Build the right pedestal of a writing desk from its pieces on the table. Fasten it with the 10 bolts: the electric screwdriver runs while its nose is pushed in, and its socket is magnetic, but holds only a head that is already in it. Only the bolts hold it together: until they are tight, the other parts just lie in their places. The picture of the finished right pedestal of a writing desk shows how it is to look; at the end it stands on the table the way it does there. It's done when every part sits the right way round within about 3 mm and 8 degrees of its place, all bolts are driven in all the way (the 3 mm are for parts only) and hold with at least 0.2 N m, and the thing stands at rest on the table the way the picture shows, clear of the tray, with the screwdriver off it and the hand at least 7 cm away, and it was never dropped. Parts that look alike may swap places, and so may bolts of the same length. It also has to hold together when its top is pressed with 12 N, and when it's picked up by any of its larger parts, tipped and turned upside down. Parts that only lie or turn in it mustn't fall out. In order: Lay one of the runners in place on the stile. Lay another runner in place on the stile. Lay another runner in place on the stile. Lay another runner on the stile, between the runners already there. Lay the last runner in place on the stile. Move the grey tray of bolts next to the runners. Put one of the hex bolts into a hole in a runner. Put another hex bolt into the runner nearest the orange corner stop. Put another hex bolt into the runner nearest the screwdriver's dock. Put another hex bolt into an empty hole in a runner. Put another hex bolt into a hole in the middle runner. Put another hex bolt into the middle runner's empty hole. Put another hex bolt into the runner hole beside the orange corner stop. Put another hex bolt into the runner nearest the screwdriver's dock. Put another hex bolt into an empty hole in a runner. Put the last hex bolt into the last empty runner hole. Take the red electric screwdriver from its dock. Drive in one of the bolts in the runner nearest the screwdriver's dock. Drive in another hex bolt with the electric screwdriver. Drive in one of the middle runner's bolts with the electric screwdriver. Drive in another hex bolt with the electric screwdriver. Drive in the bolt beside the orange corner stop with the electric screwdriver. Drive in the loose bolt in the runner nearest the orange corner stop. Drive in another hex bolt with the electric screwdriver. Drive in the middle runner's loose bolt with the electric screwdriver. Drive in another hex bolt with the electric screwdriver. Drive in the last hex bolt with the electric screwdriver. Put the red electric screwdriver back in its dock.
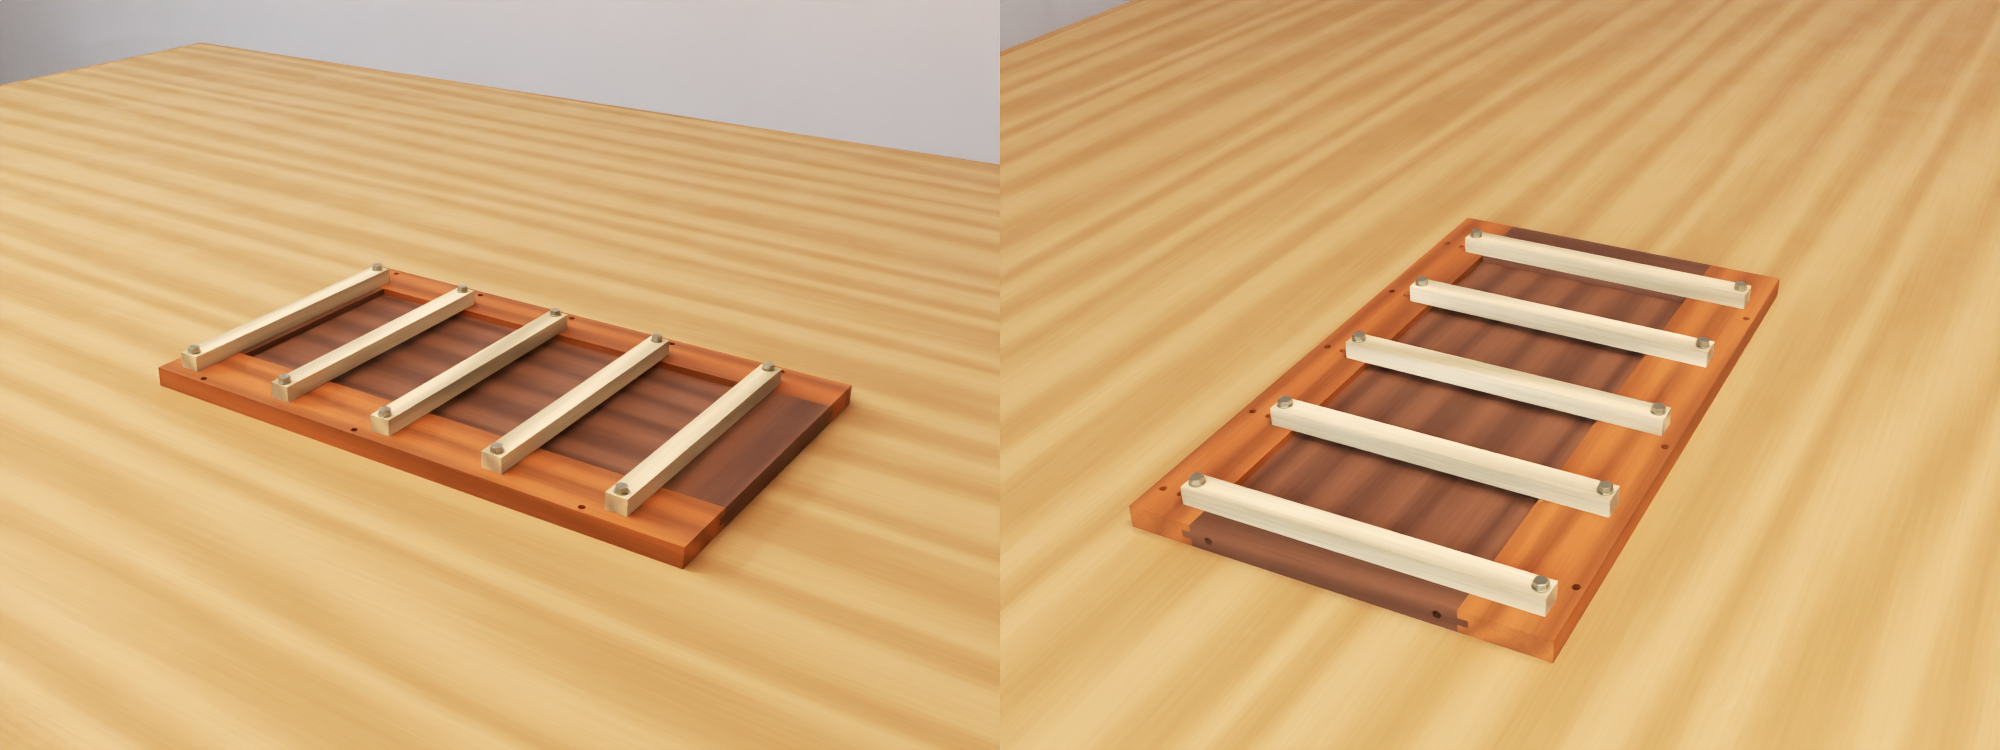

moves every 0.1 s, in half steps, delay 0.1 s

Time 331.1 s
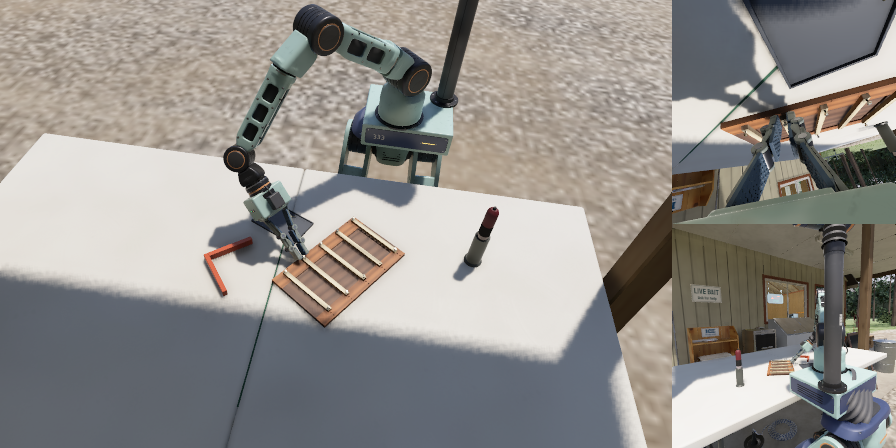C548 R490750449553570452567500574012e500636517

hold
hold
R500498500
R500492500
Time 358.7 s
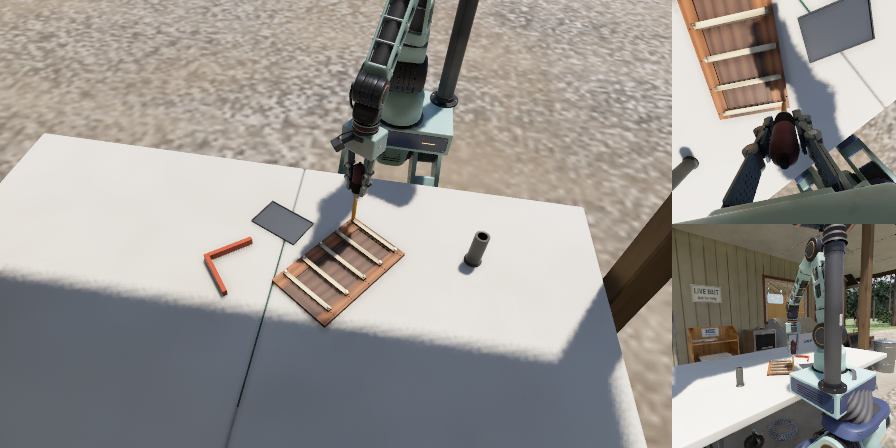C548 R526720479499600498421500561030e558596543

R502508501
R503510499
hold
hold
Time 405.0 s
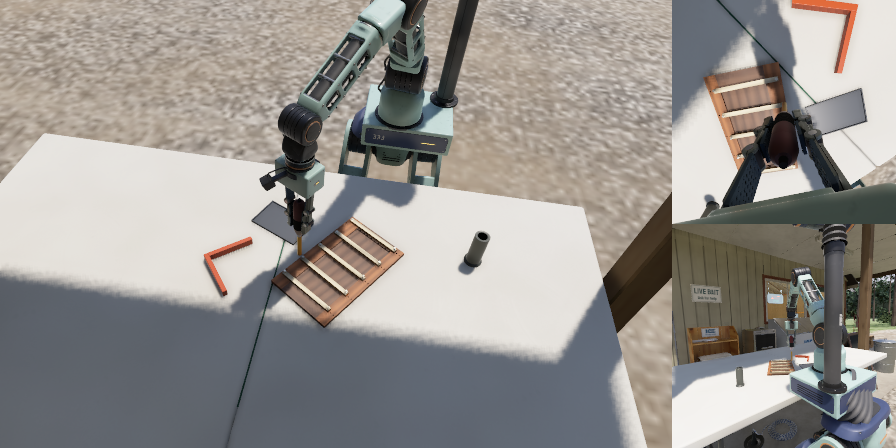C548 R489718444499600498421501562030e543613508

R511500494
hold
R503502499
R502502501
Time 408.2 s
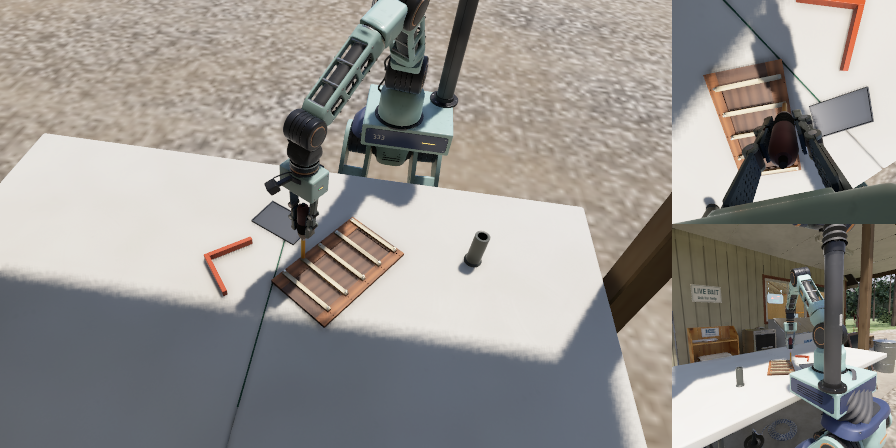C548 R492721444499600498421501562030e544613507

R499510502
hold
hold
hold
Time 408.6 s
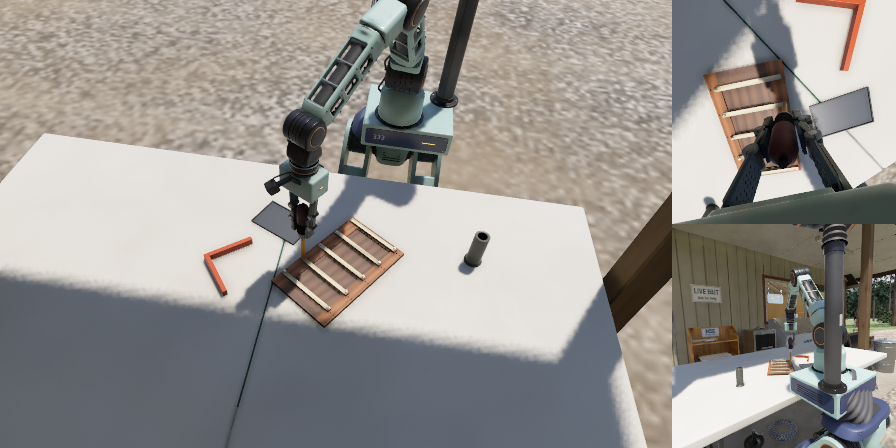C548 R491721444499600498421501562030e544613507

hold
hold
hold
hold
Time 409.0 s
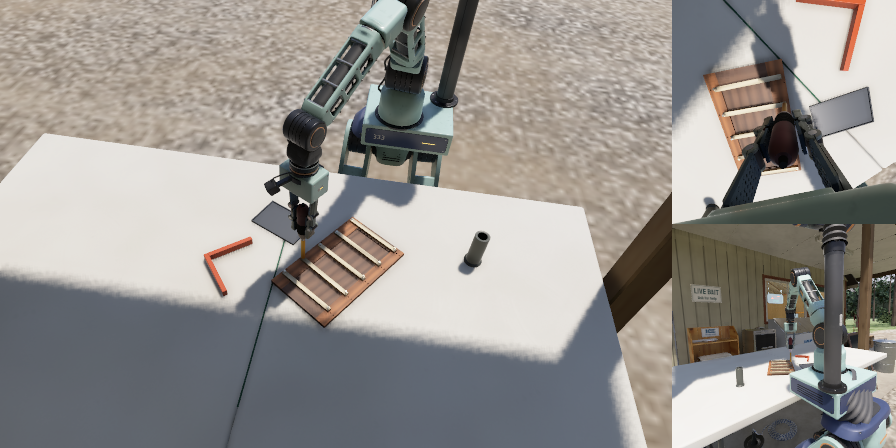C548 R491721444499600498421501562030e544613507

hold
hold
hold
R501510503
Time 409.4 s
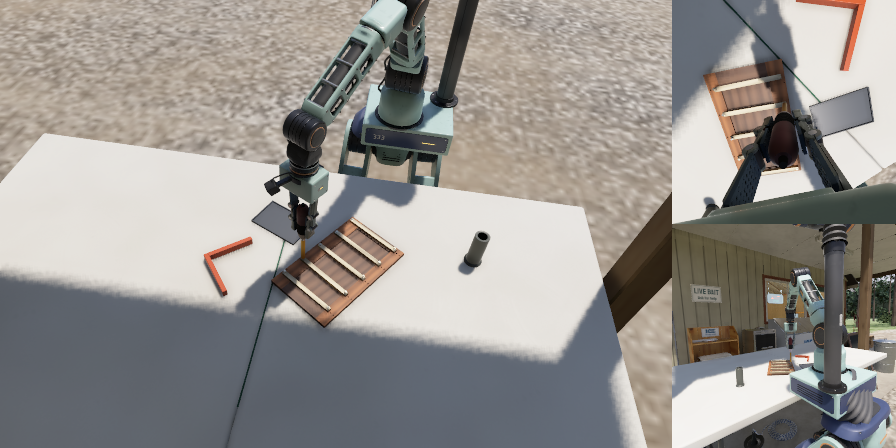C548 R491721444499600498421501562030e544613507

R502510501
hold
R500510500
hold
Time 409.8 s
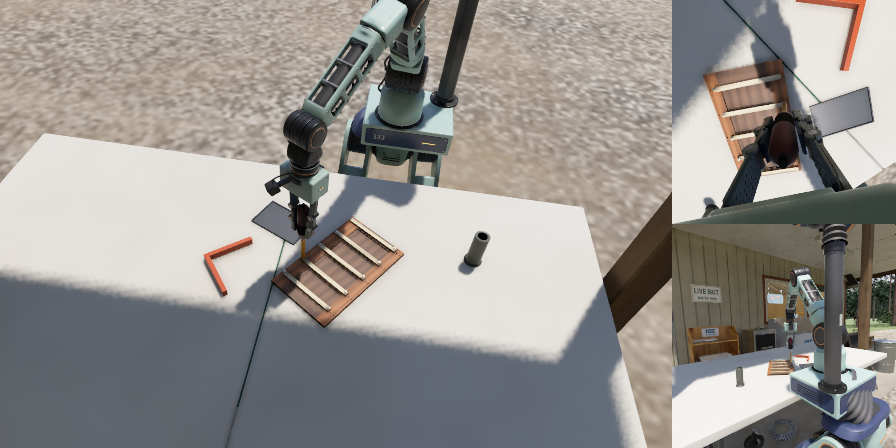C548 R492721444499600498421501562030e544613507

hold
hold
hold
hold
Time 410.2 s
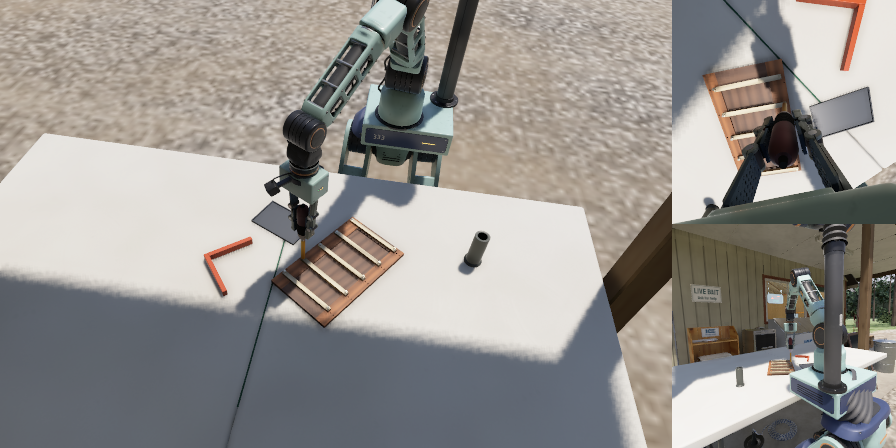C548 R491722444499600498421501562030e544614507

hold
R499510502
hold
hold
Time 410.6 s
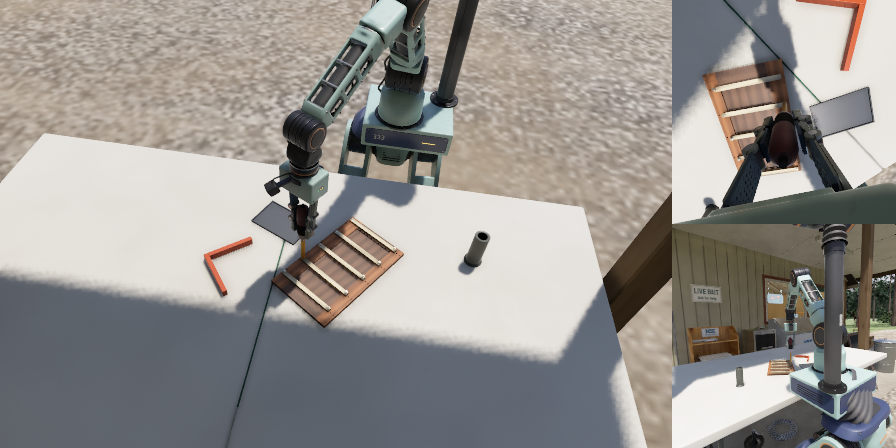C548 R491722444499600498421501561030e543614507

hold
hold
R501510503
hold
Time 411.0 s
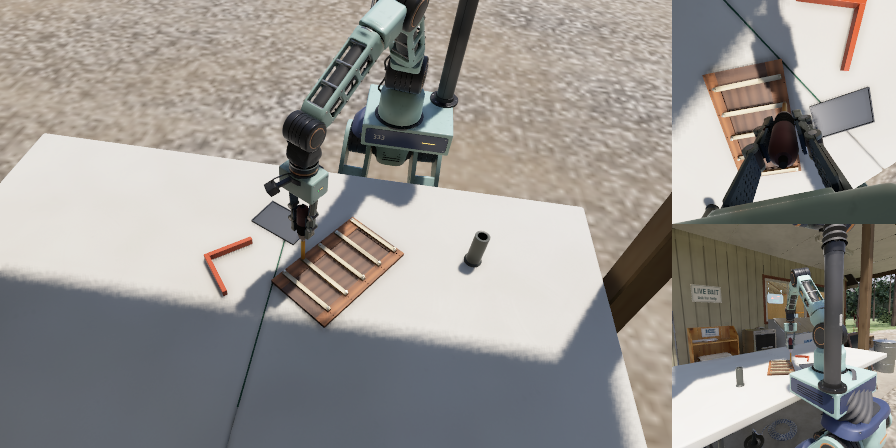C548 R491722444499600498421501561030e543614507

hold
hold
R500510500
hold
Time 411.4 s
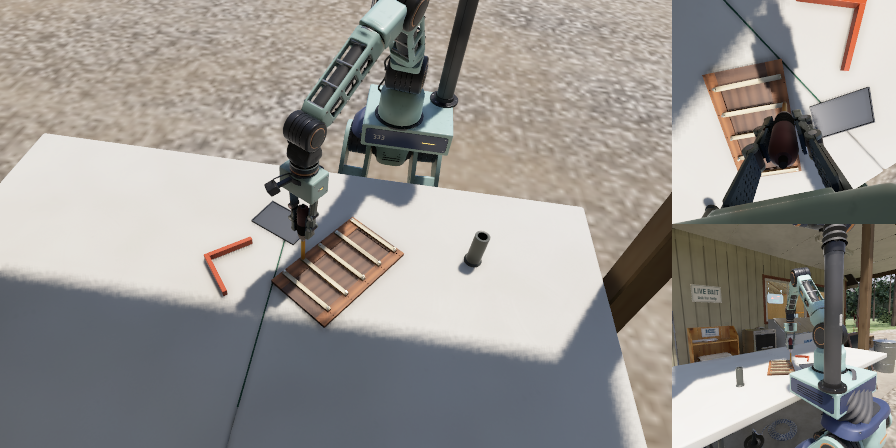C548 R491722444499600498421501562030e544613507

hold
hold
hold
hold
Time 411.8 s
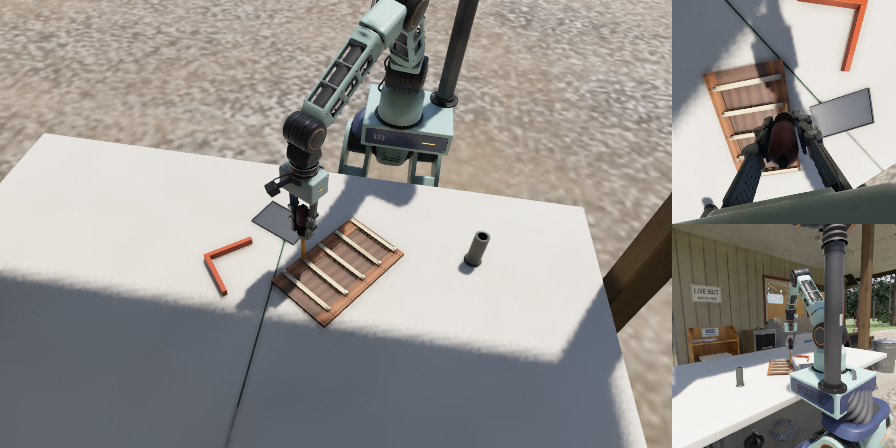C548 R491722444499600498421501561030e543614507

hold
hold
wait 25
R500508500
R501504498
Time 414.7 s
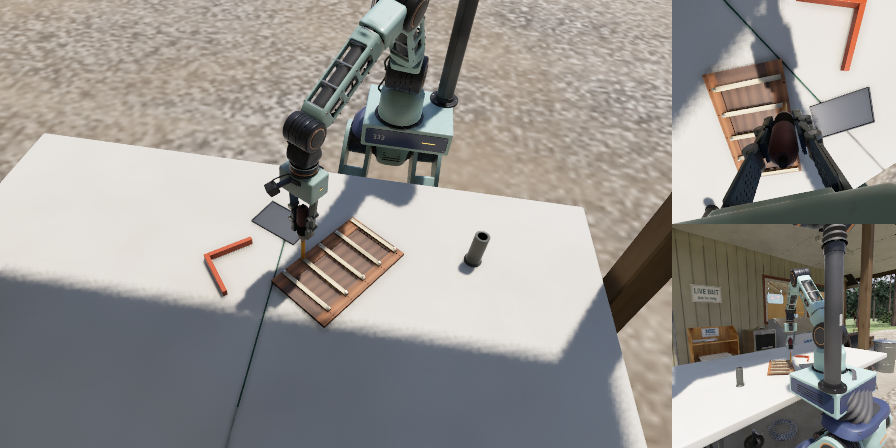C548 R491722444499600498421501562030e543614507

R501500498
R501498498
R498498499498500499500
R494498504494500493500
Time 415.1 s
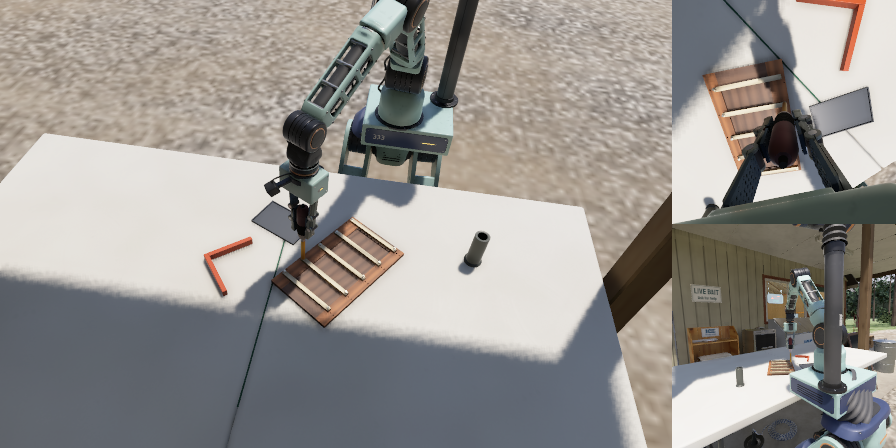C548 R491721443499600499421500561030e544614506

R487498510489500489500
R483498515486500486500
R481500516487500484500
R479502520486500482500
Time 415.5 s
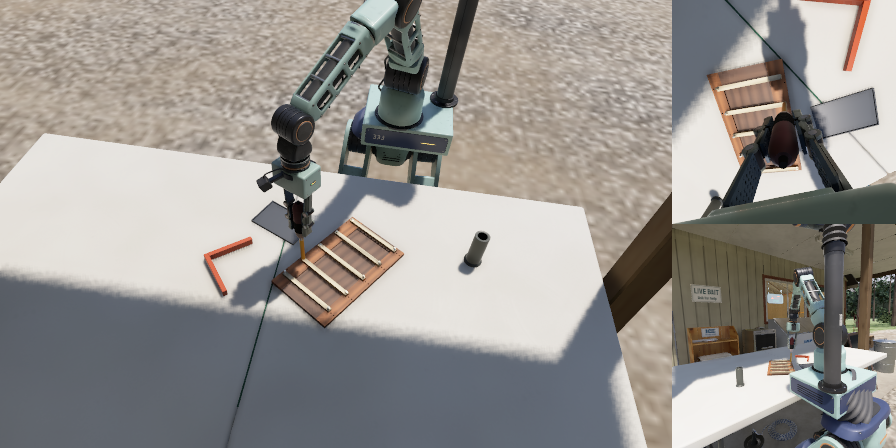C548 R489721445507599492421511561030e539613510

R476504523485502479500
R474504522483502478500
R476506518483500478500
R477506515484500481500
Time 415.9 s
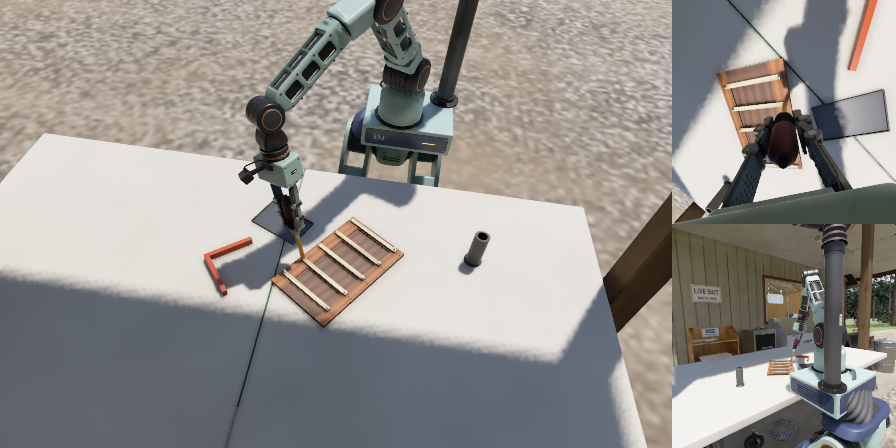C548 R484723450522595480425530559030e529614514

R482504514487500484500
R485504511490500487500
R490504509492502493500
R494500504495500496500
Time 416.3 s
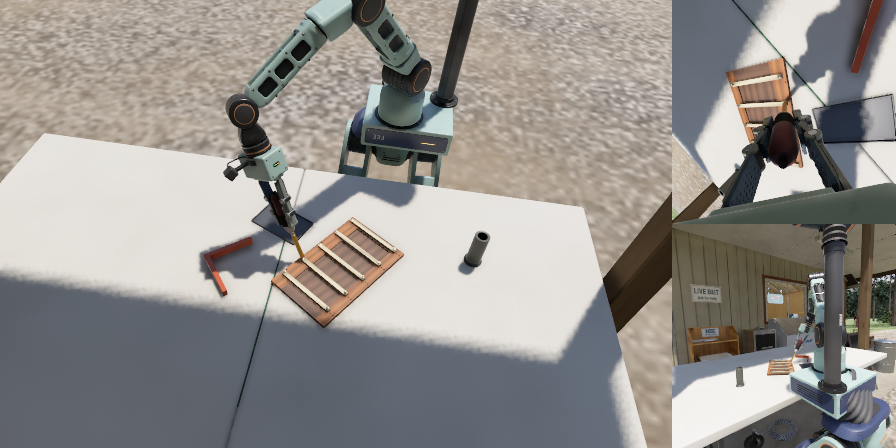C548 R480724453534589471429545555030e520617517

R499492502499500497500
R500486500
R497482497502500501500
R496480488504500506500
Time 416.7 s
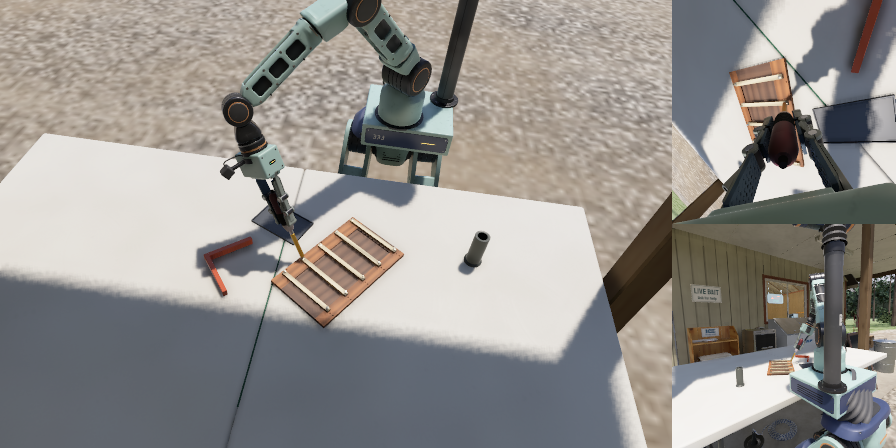C548 R479723453536588469431548554030e519617518

R497480480508500512500
R499482470514500518500
R497484463517500522500
R497488458517500522500
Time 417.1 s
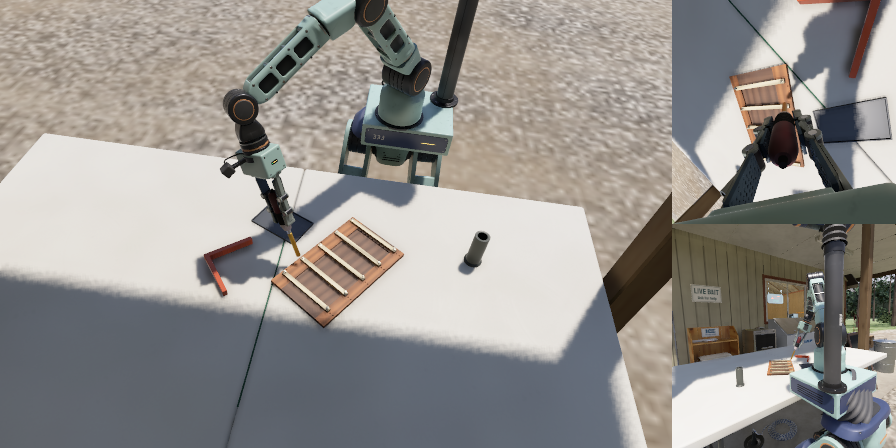C548 R479719449529592474427538557030e523616515

R495490457517500522500
R497490458517500524500
R499492459517500524500
R499496463515500521500
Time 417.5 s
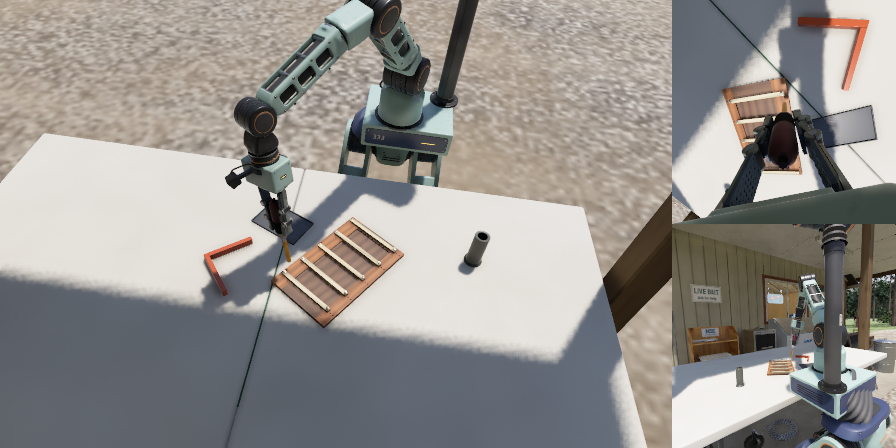C548 R478717440513598488423518561030e530619507

R499502470513498516500
R498506482508500512500
R499506491504500506500
R500504496501500503500
